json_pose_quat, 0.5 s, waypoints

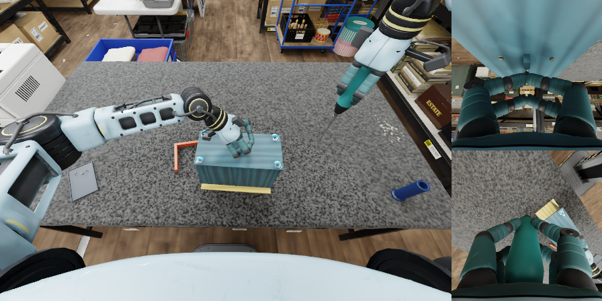R 456 -289 1158, 1 -1 -100, -70 71 -2, 12, tips 19 -15 129, 19 13 129, -19 7 128, -19 -8 128. L 437 -76 971, -5 -67 -74, 100 -7 0, 0, tips 19 5 109, 19 -6 109, -19 -6 109, -19 6 109. Base. Head 0 58. Camera 124 -1 1443, 53 0 -85, 0 -100 0
{"right": {"position": [0.456, -0.289, 1.158], "rotation": [0.004, -0.380, 0.925, -0.008], "gripper": 0.012, "thumb": [0.019, -0.015, 0.129], "index": [0.019, 0.013, 0.129], "middle": [-0.019, 0.007, 0.128], "ring": [-0.019, -0.008, 0.128]}, "left": {"position": [0.437, -0.076, 0.971], "rotation": [0.246, 0.682, 0.636, -0.265], "gripper": 0.000, "thumb": [0.019, 0.005, 0.109], "index": [0.019, -0.006, 0.109], "middle": [-0.019, -0.006, 0.109], "ring": [-0.019, 0.006, 0.109]}, "base": [0.000, 0.000, 0.000], "head": [0.001, 1.013]}

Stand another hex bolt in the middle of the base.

{"right": {"position": [0.456, -0.288, 1.159], "rotation": [0.004, -0.380, 0.925, -0.013], "gripper": 0.000, "thumb": [0.016, 0.010, 0.115], "index": [0.026, -0.022, 0.105], "middle": [-0.011, -0.017, 0.112], "ring": [-0.011, 0.016, 0.113]}, "left": {"position": [0.437, -0.076, 0.966], "thumb": [0.019, 0.002, 0.106], "index": [0.019, 0.001, 0.104], "middle": [-0.019, 0.000, 0.105], "ring": [-0.019, 0.000, 0.105]}}
